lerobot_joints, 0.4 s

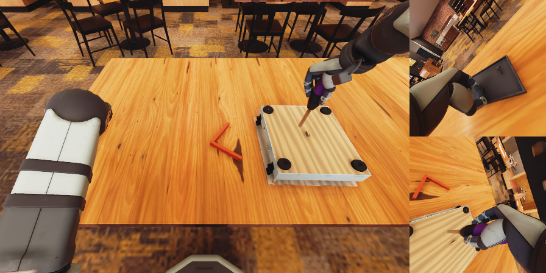R joints 157 42 44 98 63 -24 -61, 507 -284 270, -3 -18 -98, 94 34 -9, 25, tips 13 16 105, 17 53 105, 3 54 105, -11 48 102. L joints 111 -2 -26 73 19 -35 78, 559 460 1, 4 7 -100, 10 -99 -7, 0, tips 15 -32 90, 16 -43 92, 6 -36 57, -8 -35 51. Torso joints 588. Base. Head 0 50. Camera 131 -2 557, 64 0 -77, 0 -100 0
{"right_j1.pos": 157.3, "right_j2.pos": 42.4, "right_j3.pos": 44.0, "right_j4.pos": 97.7, "right_j5.pos": 62.9, "right_j6.pos": -23.9, "right_j7.pos": -61.4, "right_grip.pos": 31, "right_thumb_x.pos": 12.6, "right_thumb_y.pos": 16.0, "right_thumb_z.pos": 104.8, "right_index_x.pos": 17.5, "right_index_y.pos": 53.5, "right_index_z.pos": 105.2, "right_middle_x.pos": 3.2, "right_middle_y.pos": 54.4, "right_middle_z.pos": 105.0, "right_ring_x.pos": -10.9, "right_ring_y.pos": 48.4, "right_ring_z.pos": 102.2, "left_j1.pos": 111.4, "left_j2.pos": -2.3, "left_j3.pos": -26.2, "left_j4.pos": 73.4, "left_j5.pos": 19.4, "left_j6.pos": -34.7, "left_j7.pos": 77.7, "left_grip.pos": 0, "left_thumb_x.pos": 14.9, "left_thumb_y.pos": -32.0, "left_thumb_z.pos": 89.8, "left_index_x.pos": 15.9, "left_index_y.pos": -43.0, "left_index_z.pos": 91.7, "left_middle_x.pos": 5.7, "left_middle_y.pos": -36.4, "left_middle_z.pos": 57.1, "left_ring_x.pos": -8.1, "left_ring_y.pos": -34.8, "left_ring_z.pos": 50.6, "t1.pos": 587.9, "forward.pos": 0.0, "left.pos": 0.0, "turn_left.pos": 0.0, "pan.pos": 0.0, "tilt.pos": 49.9}

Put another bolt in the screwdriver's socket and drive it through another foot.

{"right_j1.pos": 157.2, "right_j2.pos": 42.1, "right_j3.pos": 44.1, "right_j4.pos": 97.3, "right_j5.pos": 62.9, "right_j6.pos": -24.1, "right_j7.pos": -61.4, "right_grip.pos": 13, "right_thumb_x.pos": 13.3, "right_thumb_y.pos": 37.2, "right_thumb_z.pos": 99.8, "right_index_x.pos": 17.4, "right_index_y.pos": 43.3, "right_index_z.pos": 102.1, "right_middle_x.pos": 3.8, "right_middle_y.pos": 44.3, "right_middle_z.pos": 100.9, "right_ring_x.pos": -10.9, "right_ring_y.pos": 48.7, "right_ring_z.pos": 102.2, "left_j1.pos": 111.9, "left_j2.pos": -2.4, "left_j3.pos": -26.4, "left_j4.pos": 73.9, "left_j5.pos": 19.3, "left_j6.pos": -34.8, "left_j7.pos": 77.3, "left_grip.pos": 0, "left_thumb_x.pos": 14.9, "left_thumb_y.pos": -33.8, "left_thumb_z.pos": 89.1, "left_index_x.pos": 16.4, "left_index_y.pos": -41.1, "left_index_z.pos": 90.0, "left_middle_x.pos": 5.6, "left_middle_y.pos": -36.4, "left_middle_z.pos": 57.8, "left_ring_x.pos": -8.1, "left_ring_y.pos": -34.9, "left_ring_z.pos": 50.5, "t1.pos": 587.8, "forward.pos": 0.2, "left.pos": -0.1, "turn_left.pos": 0.0, "pan.pos": 0.0, "tilt.pos": 50.0}
